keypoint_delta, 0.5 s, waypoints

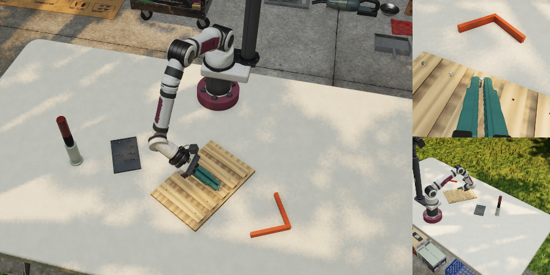R 39 1190 772, 76 58 -30, -39 3 -92, 6. Camera 1241, 1 77 63, 100 -1 0

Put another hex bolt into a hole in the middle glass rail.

R501505501498499495503499506
